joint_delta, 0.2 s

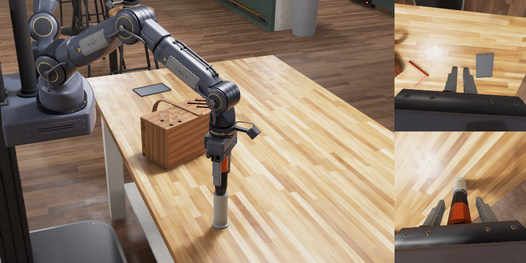R joints 42 48 -21 54 5 63 -14, 406 -668 921, 0 0 -100, -66 -75 0, 62. L joints -9 14 -6 113 -22 56 16, 393 230 1048, 1 0 -100, 0 100 0, 11. Torso joints 580. Base. Camera -83 -1859 1673, 30 85 -44, 94 -34 -1

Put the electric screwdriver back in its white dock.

R498493499502499504501500 B500500500
